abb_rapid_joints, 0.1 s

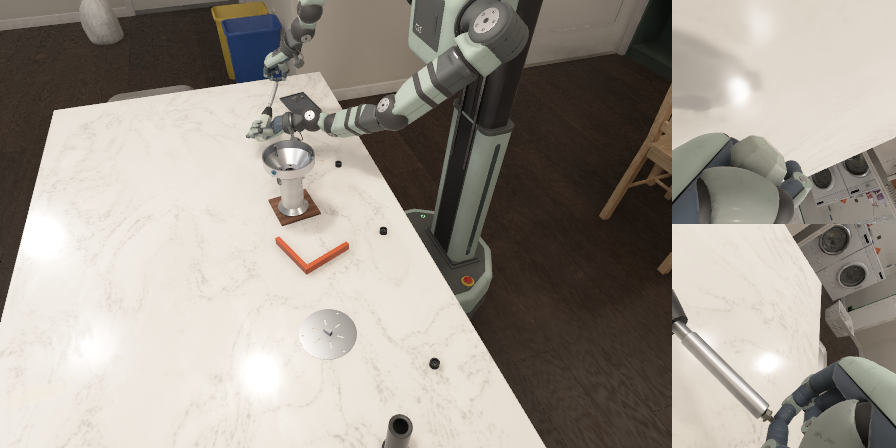R joints 130 -5 1 120 25 17 29, 472 -288 916, -10 -18 -98, 90 -44 -1, 0, tips 15 35 89, 16 44 90, 6 38 53, -8 36 47. L joints 42 -13 91 41 -35 22 79, 610 -148 859, 92 -11 36, -27 49 83, 0, tips 31 -52 87, 17 -30 65, 5 -27 61, -7 -24 58. Torso joints 770. Base. Camera 732 1052 1613, -23 -68 -70, -95 32 -1
T_ROB_R: MoveAbsJ [130.2,-5.1,1.0,120.4,25.3,16.9,29.1], vmax, fine, tool0;
T_ROB_R: g_MoveTo 0.0;
T_ROB_R: Set_thumb [15.3,34.6,89.5];
T_ROB_R: Set_index [16.1,44.2,90.3];
T_ROB_R: Set_middle [5.6,37.5,52.9];
T_ROB_R: Set_ring [-8.3,35.9,47.0];
T_ROB_L: MoveAbsJ [41.6,-12.9,91.1,41.3,-35.2,22.1,79.1], vmax, fine, tool0;
T_ROB_L: g_MoveTo 0.0;
T_ROB_L: Set_thumb [31.1,-52.4,86.9];
T_ROB_L: Set_index [16.6,-30.4,64.9];
T_ROB_L: Set_middle [4.6,-27.2,61.4];
T_ROB_L: Set_ring [-7.3,-24.2,57.6];
Set_torso [770.2];
Set_base [0.0,0.0,0.0];

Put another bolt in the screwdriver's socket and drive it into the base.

T_ROB_R: MoveAbsJ [127.4,-10.9,3.0,121.6,33.7,20.8,38.0], vmax, fine, tool0;
T_ROB_R: Set_thumb [17.2,44.8,82.3];
T_ROB_R: Set_index [17.9,35.5,85.5];
T_ROB_R: Set_middle [5.6,37.1,53.5];
T_ROB_R: Set_ring [-8.2,35.2,47.7];
T_ROB_L: MoveAbsJ [41.6,-12.4,91.5,42.5,-34.6,22.4,79.3], vmax, fine, tool0;
T_ROB_L: Set_thumb [28.6,-63.8,79.8];
T_ROB_L: Set_index [17.3,-36.4,42.6];
T_ROB_L: Set_middle [4.8,-36.8,46.1];
T_ROB_L: Set_ring [-8.1,-34.3,40.8];
Set_base [-0.1,0.0,0.0];
